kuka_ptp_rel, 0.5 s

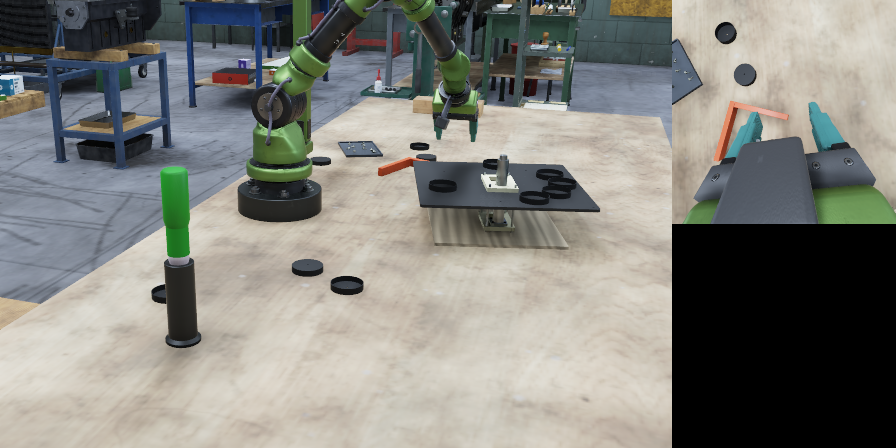R joints 3 35 52 113 1 23 -66, 292 374 102, -2 60 -80, 100 4 0, 68. Camera 563 -1418 504, -28 90 -33, 95 30 1

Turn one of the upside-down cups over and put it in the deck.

PTP_REL {A1 -12.16, A2 16.53, A3 1.80, A4 -10.51, A5 -7.48, A6 2.85, A7 -9.39}
